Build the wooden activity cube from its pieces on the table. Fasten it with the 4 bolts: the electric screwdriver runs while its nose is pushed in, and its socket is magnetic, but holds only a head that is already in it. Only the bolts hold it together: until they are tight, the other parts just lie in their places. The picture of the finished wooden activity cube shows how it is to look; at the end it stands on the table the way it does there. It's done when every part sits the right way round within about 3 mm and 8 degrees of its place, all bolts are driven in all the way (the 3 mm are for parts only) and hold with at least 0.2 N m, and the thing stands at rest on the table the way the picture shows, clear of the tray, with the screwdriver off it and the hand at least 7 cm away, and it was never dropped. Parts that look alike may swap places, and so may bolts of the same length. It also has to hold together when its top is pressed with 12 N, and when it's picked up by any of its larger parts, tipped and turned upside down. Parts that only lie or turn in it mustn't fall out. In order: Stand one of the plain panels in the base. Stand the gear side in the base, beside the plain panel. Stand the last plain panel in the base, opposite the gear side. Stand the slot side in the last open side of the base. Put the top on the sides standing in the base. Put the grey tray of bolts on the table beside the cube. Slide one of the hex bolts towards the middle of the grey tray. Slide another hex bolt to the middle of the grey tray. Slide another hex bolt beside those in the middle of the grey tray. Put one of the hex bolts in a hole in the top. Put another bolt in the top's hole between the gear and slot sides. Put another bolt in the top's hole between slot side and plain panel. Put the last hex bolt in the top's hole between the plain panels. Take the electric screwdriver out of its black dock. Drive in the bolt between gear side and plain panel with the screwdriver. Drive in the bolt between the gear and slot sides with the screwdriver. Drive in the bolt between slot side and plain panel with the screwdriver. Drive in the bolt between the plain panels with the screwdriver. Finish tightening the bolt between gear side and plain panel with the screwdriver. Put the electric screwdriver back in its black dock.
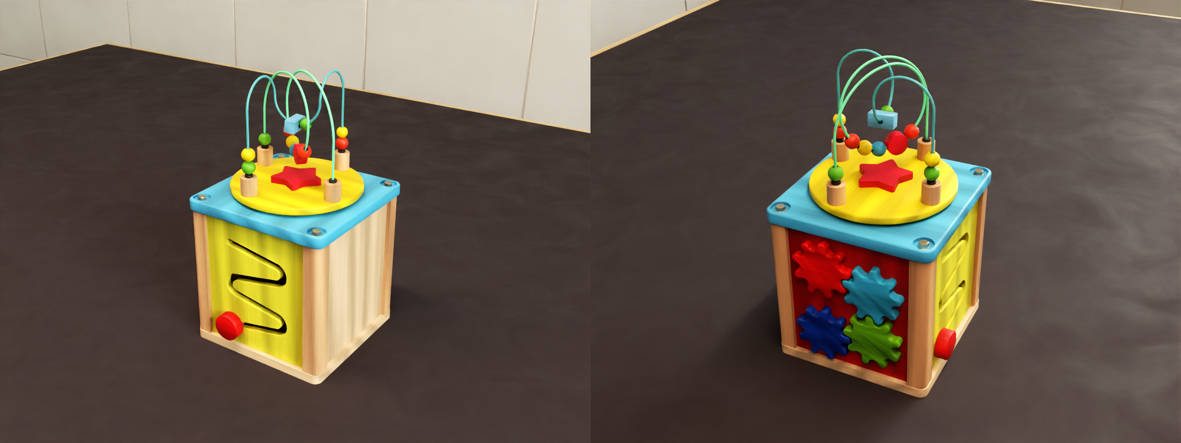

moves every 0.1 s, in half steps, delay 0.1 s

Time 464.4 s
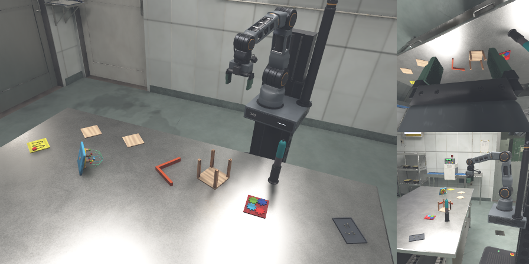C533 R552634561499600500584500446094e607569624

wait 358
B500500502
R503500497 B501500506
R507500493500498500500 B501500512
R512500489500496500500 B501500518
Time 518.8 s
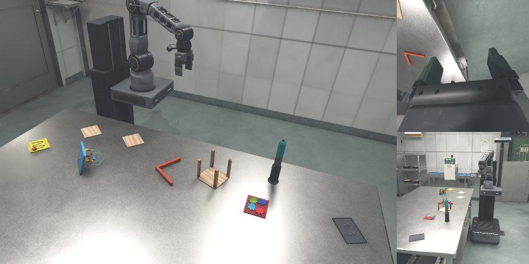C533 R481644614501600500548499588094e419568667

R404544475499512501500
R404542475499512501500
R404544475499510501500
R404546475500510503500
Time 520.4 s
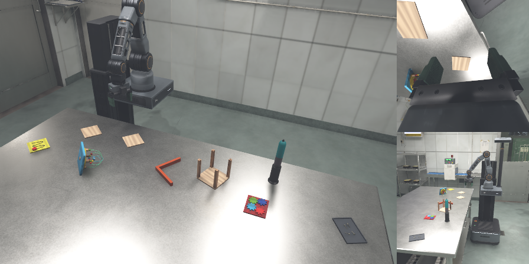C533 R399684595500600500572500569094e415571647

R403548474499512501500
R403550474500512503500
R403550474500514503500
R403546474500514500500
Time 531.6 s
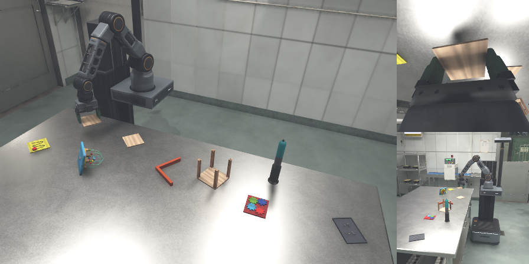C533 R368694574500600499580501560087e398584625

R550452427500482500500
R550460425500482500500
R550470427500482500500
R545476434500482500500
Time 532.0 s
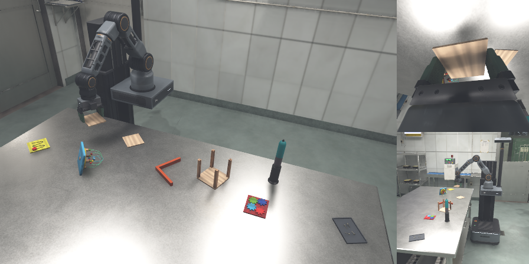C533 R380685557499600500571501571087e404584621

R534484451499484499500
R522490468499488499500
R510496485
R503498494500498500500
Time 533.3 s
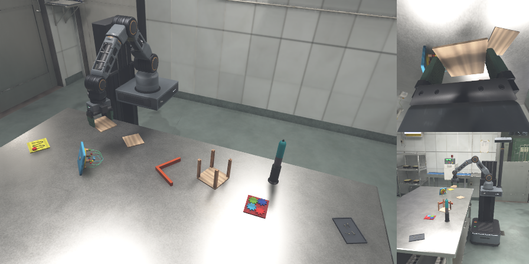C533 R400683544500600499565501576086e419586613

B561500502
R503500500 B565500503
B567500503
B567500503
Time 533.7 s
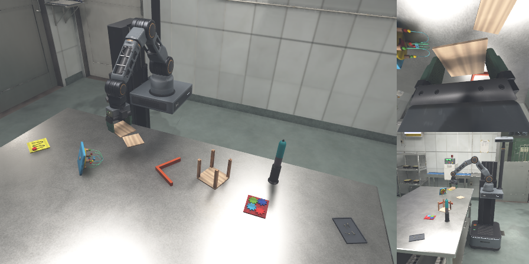C533 R424683536500600499564501576086e445586603

B564500503
B558500502
B550500502
B541500501
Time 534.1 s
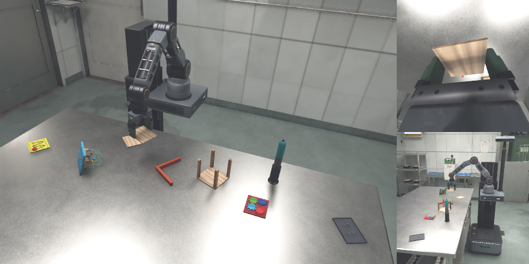C533 R448683527499600499564501577086e469586594

R496500501 B531500501
B519500501
B508500500
R496500501 B508500500
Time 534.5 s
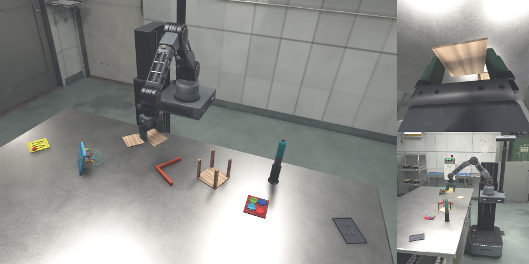C533 R456683524500600499564501577086e477586591

B518500499
B531500500
B542500501
B552500501
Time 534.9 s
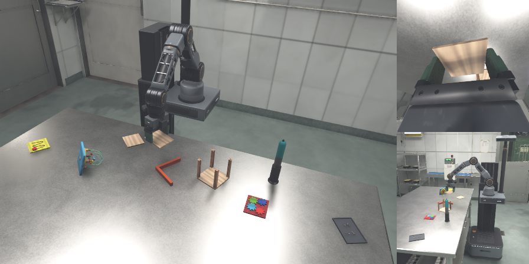C533 R470683519500600499564501577086e488586587

R503500500 B559500501
B564500502
R503498500 B566500502
B567500502
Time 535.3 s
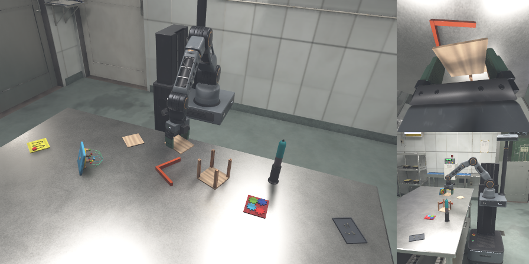C533 R496683509500600499563501577086e513586578

B565500501
B561500501
R497500500 B554500501
B546500501
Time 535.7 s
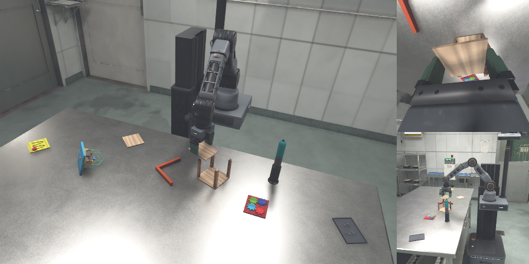C533 R520683501499600499563501578086e538586569

B535500501
B523500501
B511500500
R496500501
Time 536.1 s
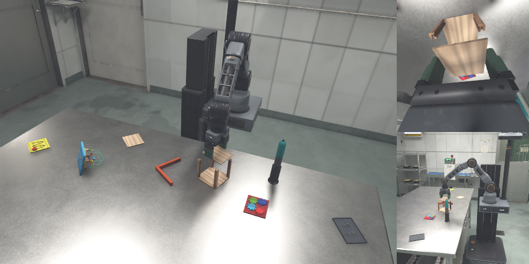C533 R528683498499600499563501578086e548586566

hold
hold
hold
hold
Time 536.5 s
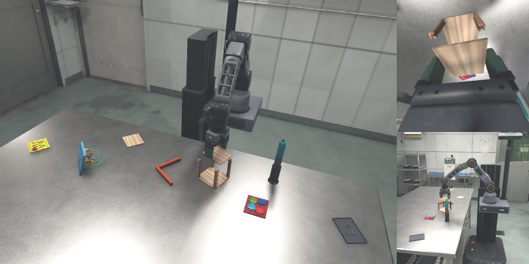C533 R527683498500600499563501578086e548586566

hold
hold
hold
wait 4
R493498501500502500500
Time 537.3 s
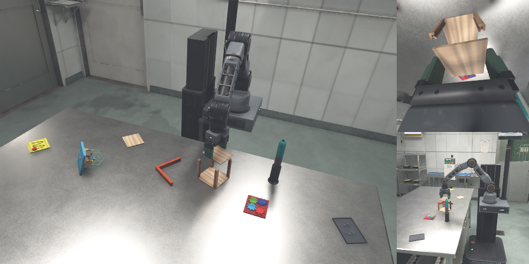C533 R527683498500600499563501578086e548586566

R483496500500504500500
R483508500500504500500
R493528501
R499538501500502500500
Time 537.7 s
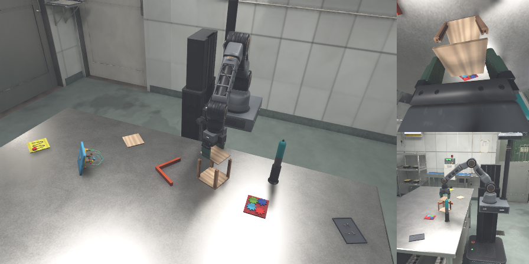C533 R524685498500600500565501576086e546587564

R500534500
R500520500
R500508500
hold
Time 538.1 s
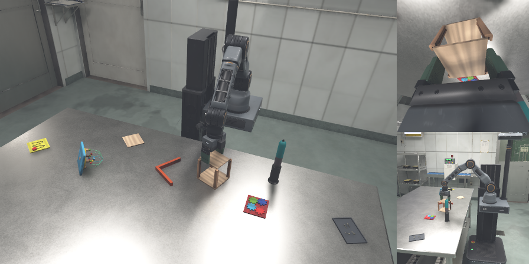C533 R524690498500600499565501576087e545589563

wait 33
R501500499
R503498497497500497500
hold
R500502500496500499500
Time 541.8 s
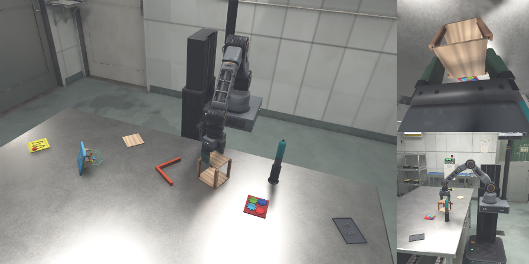C533 R525690498501600498565501576087e545589563

R501504501
hold
hold
hold
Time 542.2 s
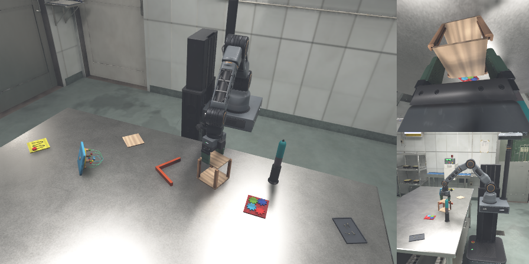C533 R525691498501600497565502576087e545589563

hold
hold
hold
hold
R500500500500500500514
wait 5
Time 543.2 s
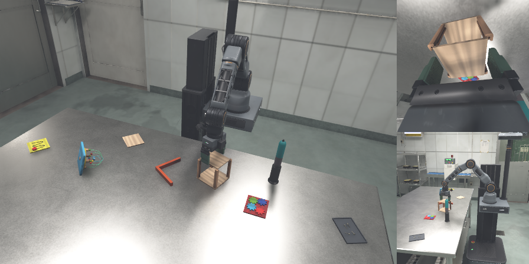C533 R525691498501600497565502576094e545589563

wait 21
R500498500500500500460
R500478500500500500460
R499456499501500499460
R499442501503504492500
R496442504505508485460
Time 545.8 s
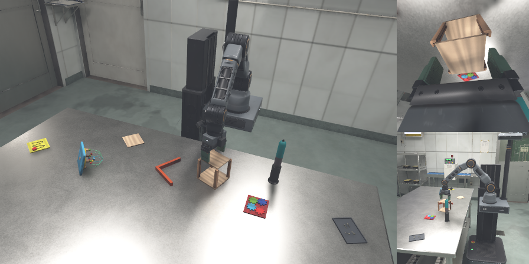C533 R525683498503600498566499575082e546586566

R493456507506514477460
R490472507508516470460
R489484508509518466460
R487490507508518468500
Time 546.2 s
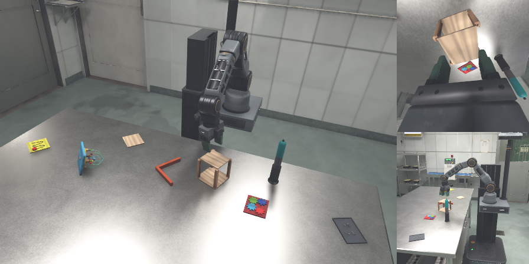C533 R523676499520598501572485568051e541587567

R486494508508518468500
R486496508509518469500
R484500510511518468500
R483500511511518468500
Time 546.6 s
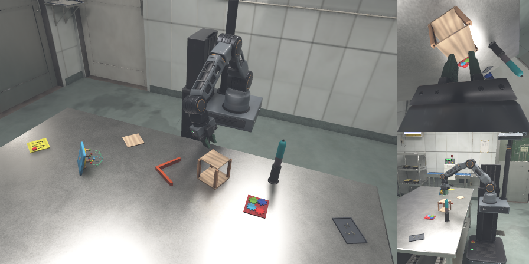C533 R520675501542591503574464557024e534591565

R481502510508520468500
R481504510508520468500
R483508511509518469500
R483508511509518469500
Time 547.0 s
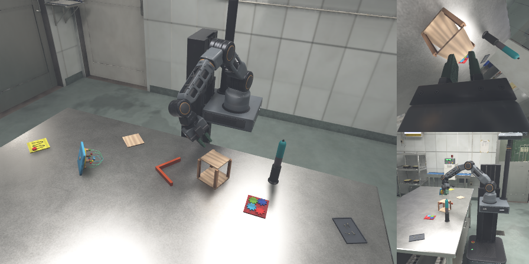C533 R516676503563578501570443543024e527597564

R481508510508518468500
R481508510508518468500
R483510508508518468500
R484512507509518469500
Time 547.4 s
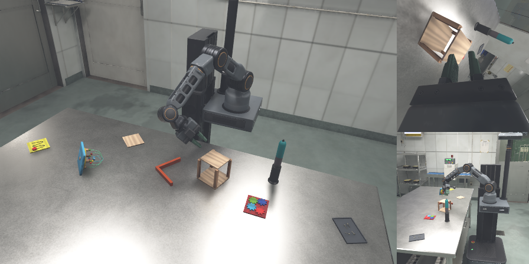C533 R512677505579561496559426531024e519604563

R484514507509518469500
R487516507508518468500
R491518505508520468500
R494518503511520468500
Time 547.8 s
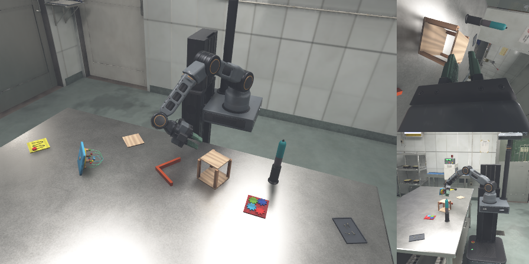C533 R509681507590542487543412519024e512612563

R496518501511518468500
R497518500508518468500
R500518497508518468500
R503520497509518469500
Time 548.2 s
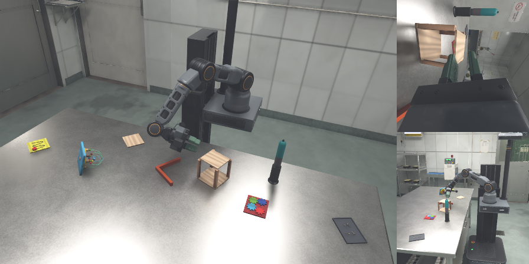C533 R508684507595521477523403508024e508620563

R510524493508518470500
R520526489506516472500
R531524486505512482500
R538520485503506492500
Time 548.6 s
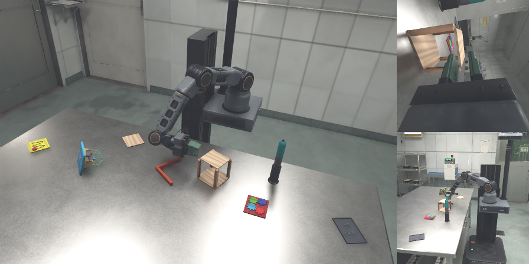C533 R511690505594502466503400501024e507626561

R541510485
R543506484
R540502484
R534500487
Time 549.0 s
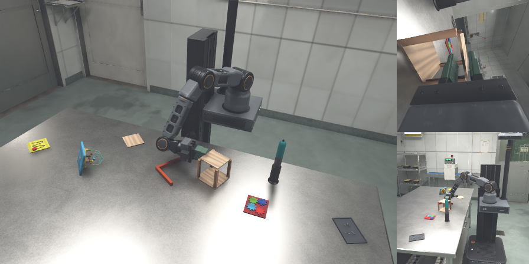C533 R520692502593501464501400500024e511625558

R520498492
hold
hold
R500500500
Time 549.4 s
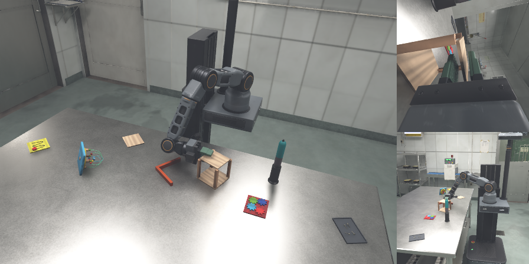C533 R524692500593501464501400500024e512624557

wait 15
R500498500500500500476
R500496500
hold
hold
hold
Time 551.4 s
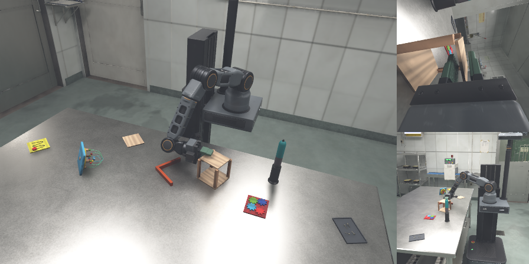C533 R524691500593501464501400500014e512624557

hold
hold
hold
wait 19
R500486500
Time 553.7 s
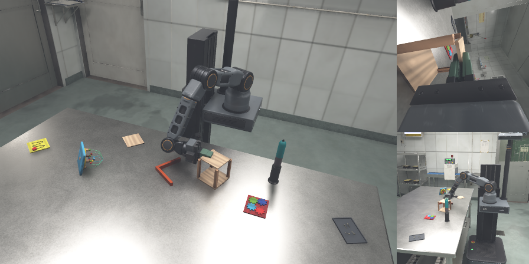C533 R524691500593501464501400500004e512624557

R500462500
R503444500504500504500
R506436500510500510500
R509438497515500519500
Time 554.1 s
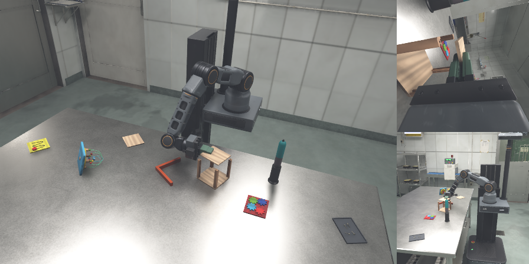C533 R524683500593504464503400498004e515614560

R507448493521498524500
R509458492525498529500
R510462490525500529500
R510462490525500529500
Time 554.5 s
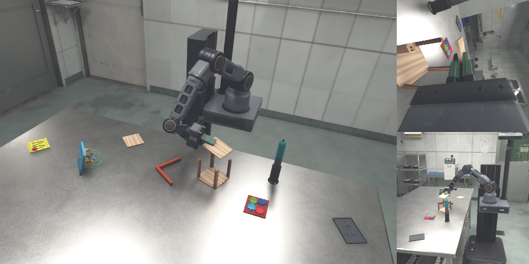C533 R526671498590529467523405480004e522601564

R512464489525500529500
R513468488523500530500
R513472488525500532500
R512476489526500530500
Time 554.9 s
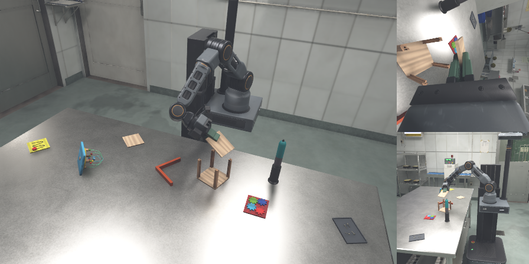C533 R528665496582550474541415466004e529592567

R512478489525500529500
R513484490525500529500
R512488489525500529500
R510496490525500529500
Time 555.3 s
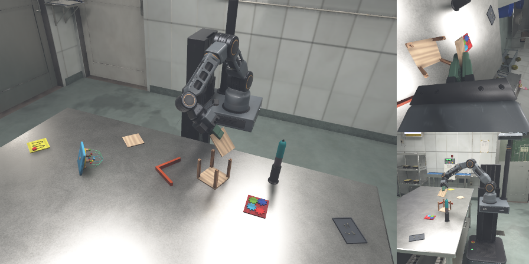C533 R531661494569571485557434451004e536589567

R509502492525500529500
R507510493525500529500
R506518494525500529500
R506530497519500523500
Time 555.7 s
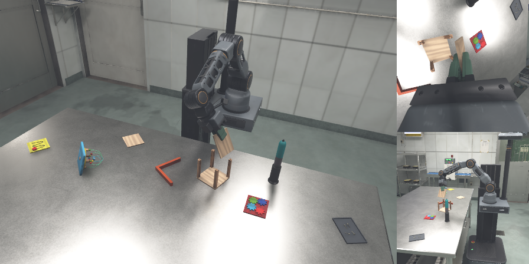C533 R532662492553585499568457441004e540590564

R506544500512500516500
R501550501
R500544500503500503500
R500530500
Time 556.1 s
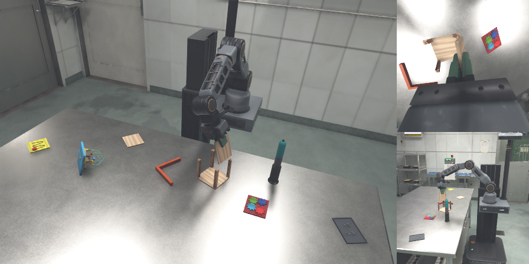C533 R533672492544590507572469438004e540593560

R500512500
hold
hold
hold
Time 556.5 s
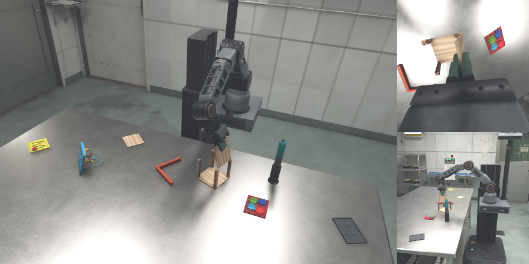C533 R533673492544590507572469438004e540593560

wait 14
R501506499
R501510499
R501510499
R500508500
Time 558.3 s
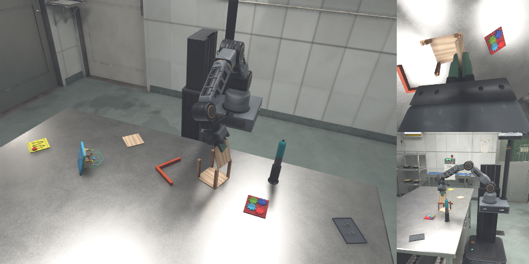C533 R533675492544590507572469438004e540594559

hold
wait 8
R499502499
hold
R497502500
